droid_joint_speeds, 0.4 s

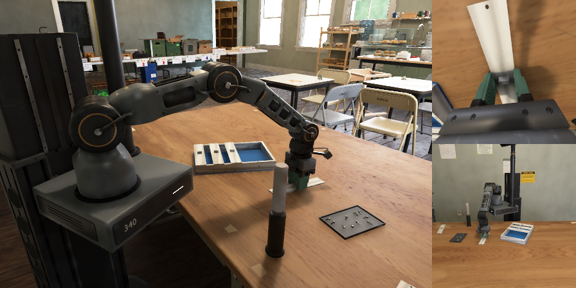R joints -54 71 57 1 53 -1, 410 480 18, -1 0 -100, 82 -58 -1, 36. Torso joints 510. Base. Camera 621 -388 514, -49 79 -38, 85 52 -2

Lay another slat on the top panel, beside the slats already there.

[0.00, 0.00, 0.00, 0.00, 0.00, 0.00, 1.00, 0.000, 0.000, 0.000, 0.000]
